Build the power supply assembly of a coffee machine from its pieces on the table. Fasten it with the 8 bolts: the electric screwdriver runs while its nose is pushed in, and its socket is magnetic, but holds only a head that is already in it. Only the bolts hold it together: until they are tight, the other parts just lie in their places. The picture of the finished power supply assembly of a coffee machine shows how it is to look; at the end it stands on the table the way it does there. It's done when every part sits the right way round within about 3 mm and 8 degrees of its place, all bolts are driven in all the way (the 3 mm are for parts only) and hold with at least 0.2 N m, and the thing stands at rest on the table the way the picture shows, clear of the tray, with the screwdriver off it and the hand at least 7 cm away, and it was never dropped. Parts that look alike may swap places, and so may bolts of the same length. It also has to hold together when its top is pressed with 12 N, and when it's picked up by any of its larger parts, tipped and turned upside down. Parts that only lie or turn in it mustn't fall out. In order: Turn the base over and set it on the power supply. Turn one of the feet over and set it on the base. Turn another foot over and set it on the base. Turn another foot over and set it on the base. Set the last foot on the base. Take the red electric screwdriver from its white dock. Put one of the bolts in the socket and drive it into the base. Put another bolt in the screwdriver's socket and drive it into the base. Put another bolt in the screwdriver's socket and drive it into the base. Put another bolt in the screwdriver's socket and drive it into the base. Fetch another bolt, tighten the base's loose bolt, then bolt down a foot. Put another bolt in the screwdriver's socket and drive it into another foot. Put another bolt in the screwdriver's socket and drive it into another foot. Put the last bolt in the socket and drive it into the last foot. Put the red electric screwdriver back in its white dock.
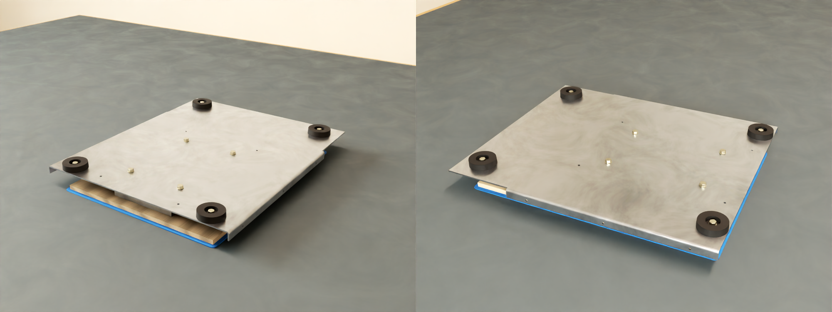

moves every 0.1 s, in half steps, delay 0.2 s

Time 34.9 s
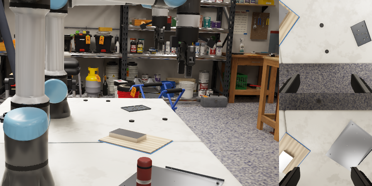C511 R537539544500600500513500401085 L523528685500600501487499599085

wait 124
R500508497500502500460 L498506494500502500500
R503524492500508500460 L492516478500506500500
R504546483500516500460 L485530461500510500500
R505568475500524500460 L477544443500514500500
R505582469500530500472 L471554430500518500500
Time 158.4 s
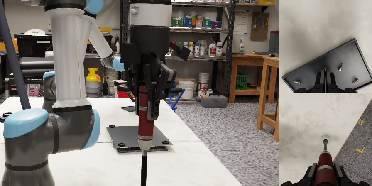C511 R502539416500600500559500419032 L500614740499600505400499493002

R495500580507494496500 L501446492497502500500
R494498595506492495500 L500452460483504502500
R494498600508492493500 L500466426467508505500
R494498603510492494500 L499478406458510507500
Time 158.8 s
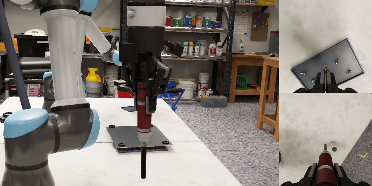C511 R502539431503600504562501422032 L500604738500600503400500495002

R492498602510492494500 L498486399454512508500
R494498603510492494500 L499490395451512508500
R495498602509492495500 L499490398453510506500
R495498602509492495500 L499492398453510506500
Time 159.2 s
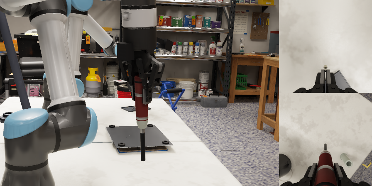C511 R500539453508599510567502426032 L499600717494596474400494504002

R494498603510492494500 L498492399453512506500
R492500604510492494500 L496490398453512506500
R493500606510492494500 L498490396453510506500
R494500603510492494500 L499490398453510506500
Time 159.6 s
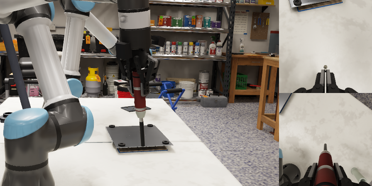C511 R499539476511598517571504430032 L499598695486582445401492514002

R494500603509492492500 L499490398453512506500
R495500602509492492500 L499490401454510508500
R495500602510492494500 L500488402454510508500
R493500606510492494500 L499490406456510507500
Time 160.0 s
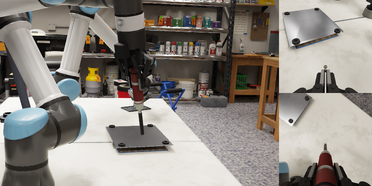C511 R497540499514596523576504435032 L498596673476559423403494525002

R493498606510492494500 L499492416460508505500
R492498604510492494500 L499494435467506505500
R493500606510492494500 L499496453476504502500
R495498605509492492500 L500498476486502502500
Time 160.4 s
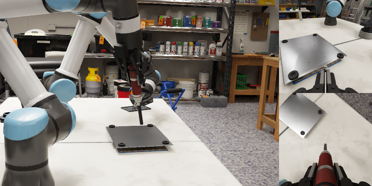C511 R496540521516594530580505440032 L498593654468533411406498533002

R494498603511492491500 L501500492
R494498603512492492500
R495500605510492494500
R495500605510492494500
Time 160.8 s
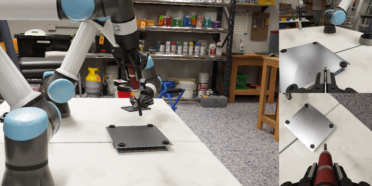C511 R494540544519591536583505445032 L498593649466525409406500535002

R494500603512492492500
R492500604511492491500
R493500606509490492500
R493498606510490494500
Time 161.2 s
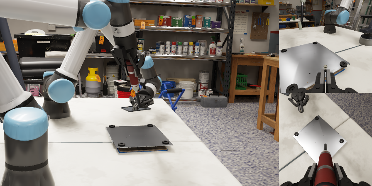C511 R493541566520588543587504450032 L498593649466525409406500535002

R495498607512492492500
R495498607512492492500
R496498603510492494500
R495500605510492494500
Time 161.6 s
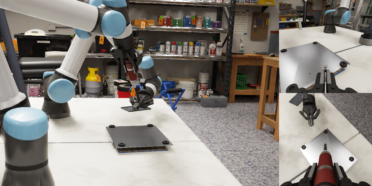C511 R491541589522584549590502456032 L498593649466525409406500535002

R494500603512492492500
R494500597510492494500
R495500586510492494500
R499500569509494495500
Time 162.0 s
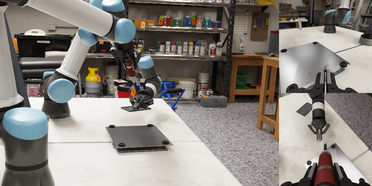C511 R490541611522580556592501462032 L498593649466525409406500535002

R501498550507496496500
R501498528
R502498511
hold
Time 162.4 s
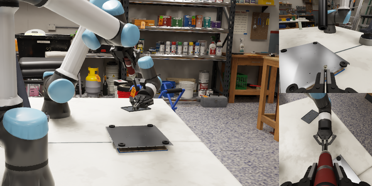C511 R489541625522577560594500465032 L498593649466525409406500535002

hold
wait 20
R501500502
R502500506496498501500
R506500513489494502500
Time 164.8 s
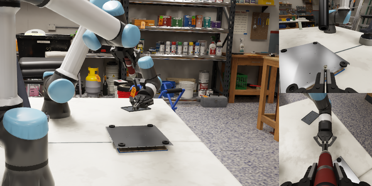C511 R489541626522577560594500465032 L498593649466525409406500535002

R510500521481492503500
R512502524475490505500
R513500528473488505500
R516500531473486505500
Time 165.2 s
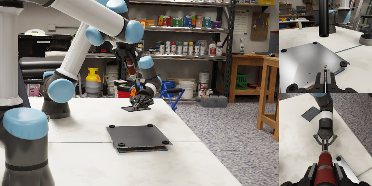C511 R491542628519582554595499469032 L498593649466525409406500535002

R513500531471486506500
R513500531471486506500
R516500531470488505500
R516500531470488505500
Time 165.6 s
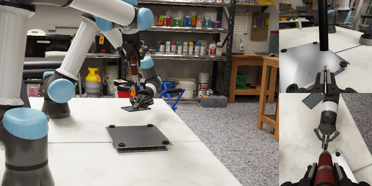C511 R494542635510593537598497479032 L498593649466525409406500535002

R513498531471486506500
R515500529473486505500
R512502526475488505500
R510506521480492504500
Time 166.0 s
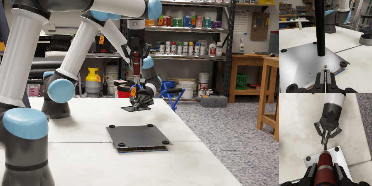C511 R497542641503599515599498490032 L498593649466525409406500535002

R508516512489496502500
R504522507496498501500
R501514502
R500504500
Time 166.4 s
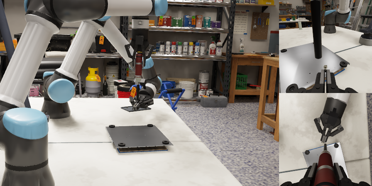C511 R499544645500600500600500496032 L498593649466525409406500535002

hold
hold
hold
hold
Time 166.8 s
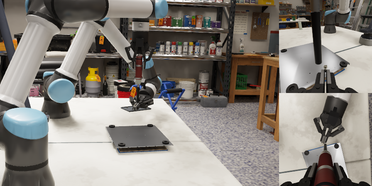C511 R499546646500600500600500496032 L498593649466525409406500535002

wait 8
R497498500
R493500501
R489502502
R489506502
R490508501
R494508500
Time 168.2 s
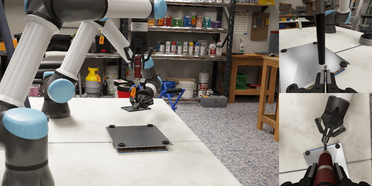C511 R498546646500600500600500496032 L498593649466525409406500535002

R497504500
R500502500
R500502500
R498502501
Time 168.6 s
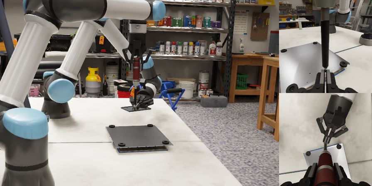C511 R497548646500600500600500496032 L498593649466525409406500535002

R497502500
R497502497
R500500497
R503500497
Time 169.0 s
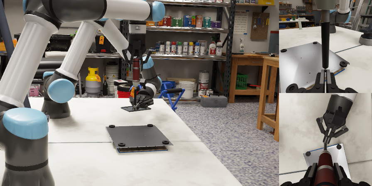C511 R496549646500600500600500496032 L498593649466525409406500535002

R504500502
hold
R501500504
R498500504
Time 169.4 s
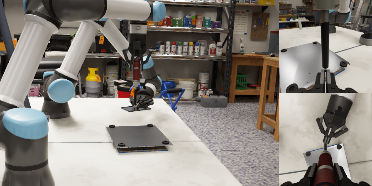C511 R497549646499600500600501496032 L498593649466525409406500535002

R497502503
R496500498
hold
R502502499
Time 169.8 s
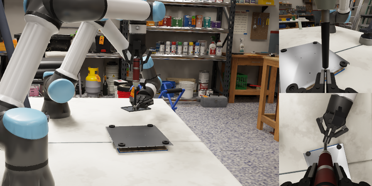C511 R496549647500600499600500496032 L498593649466525409406500535002

hold
hold
R500502500
hold
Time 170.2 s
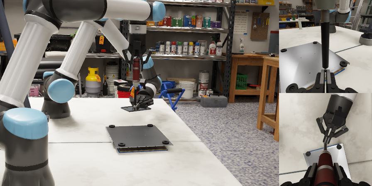C511 R497549646500600500600500496032 L498593649466525409406500535002

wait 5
R500500500
R500496500
R500494500500494500500
R500496500500484500500
R500498500500482500500
R500498500500490500500
R500500500
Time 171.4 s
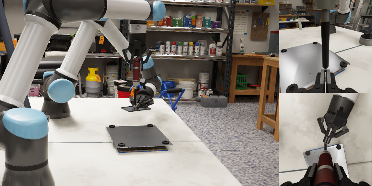C511 R497548646500600500600500502032 L498593649466525409406500535002

hold
R502500499
R503500500
hold
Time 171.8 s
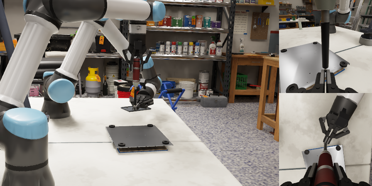C511 R497549646500600500600500507032 L498593649466525409406500535002

R500500503
R497498503
R496498501
R496498498
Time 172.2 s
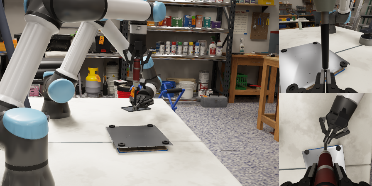C511 R497549646499600499600501507032 L498593649466525409406500535002

R499498496
R502498496501500502500
R503498497
hold
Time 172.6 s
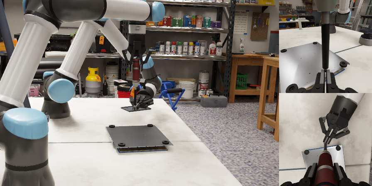C511 R496549646500600500600500507032 L498593649466525409406500535002

R500500503
hold
hold
hold
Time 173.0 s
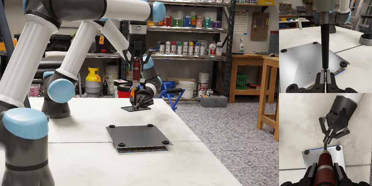C511 R497549646500600500600500507032 L498593649466525409406500535002

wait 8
L500500500500500500514
L500500500500500500506
hold
hold
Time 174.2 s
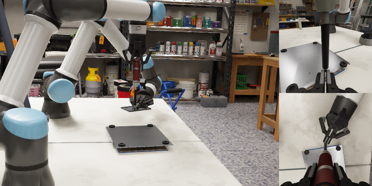C511 R497549646500600500600500507032 L498593649466525409406500535004

hold
hold
hold
hold
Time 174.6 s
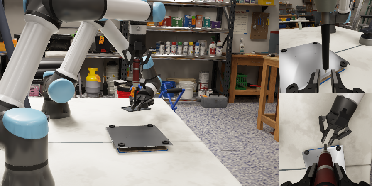C511 R497549646500600500600500507032 L498593649466525409406500535012

hold
R500484497 L505496512
R500466494 L512490529500500500497
R509484474 L515490551505490506500
